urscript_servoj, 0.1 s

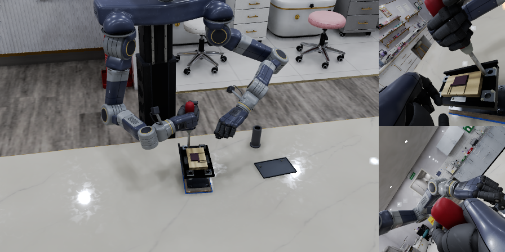R joints 50 12 -60 92 108 -92 8, 305 15 260, -77 63 11, 64 77 9, 0, tips 35 63 103, 20 36 71, 6 36 68, -9 32 63, -22 31 60. L joints 69 61 -100 108 90 -44 -40, 420 90 152, 11 -27 -96, -36 89 -29, 6, tips 18 -32 106, 18 -62 108, 7 -44 74, -10 -40 66, -21 -39 60. Torso joints 590. Base. Camera 1620 -558 1149, -76 32 -57, 38 93 2
servoj([0.8650, 0.2060, -1.0438, 1.6026, 1.8892, -1.6000, 0.1322]) # right
rq_move(255) # right
set_thumb([0.035, 0.063, 0.103]) # right
set_index([0.020, 0.036, 0.071]) # right
set_middle([0.006, 0.036, 0.068]) # right
set_ring([-0.009, 0.032, 0.063]) # right
set_little([-0.022, 0.031, 0.060]) # right
servoj([1.2082, 1.0581, -1.7526, 1.8874, 1.5672, -0.7625, -0.6911]) # left
rq_move(240) # left
set_thumb([0.018, -0.032, 0.106]) # left
set_index([0.018, -0.062, 0.108]) # left
set_middle([0.007, -0.044, 0.074]) # left
set_ring([-0.010, -0.040, 0.066]) # left
set_little([-0.021, -0.039, 0.060]) # left
set_torso([0.590])
set_base([0.000, 0.000, 0.0000])

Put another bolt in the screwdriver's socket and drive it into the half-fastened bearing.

servoj([0.8724, 0.2000, -1.0439, 1.6100, 1.8831, -1.6064, 0.1372]) # right
set_thumb([0.034, 0.065, 0.102]) # right
set_index([0.022, 0.045, 0.055]) # right
set_middle([0.005, 0.045, 0.057]) # right
set_ring([-0.011, 0.043, 0.054]) # right
set_little([-0.022, 0.040, 0.049]) # right
servoj([1.2087, 1.0582, -1.7530, 1.8883, 1.5665, -0.7623, -0.6906]) # left
rq_move(239) # left
set_thumb([0.018, -0.031, 0.107]) # left
set_base([0.000, 0.000, 0.0003])
